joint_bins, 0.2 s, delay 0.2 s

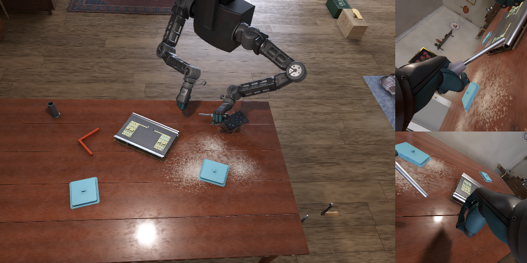R joints 38 -2 -65 95 5 -90 56, 463 149 97, 0 2 -100, 98 21 1, 0, tips 18 39 106, 20 51 108, 7 44 66, -10 42 59. L joints 73 89 -119 135 -31 -64 90, 445 384 119, 53 39 -75, -84 17 -51, 0, tips 36 -61 104, 19 -34 72, 5 -34 71, -9 -30 65. Torso joints 402. Base. Camera 1347 882 1419, -49 -34 -80, -65 75 8

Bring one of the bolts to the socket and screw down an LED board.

114 137 134 122 133 160 133 0 128 128 128 128 128 128 128 128 128 128 128 128 128 128 128 128 128 128 128 0 128 128 128 128 128 128 128 128 128 128 128 128 128 128 128 128
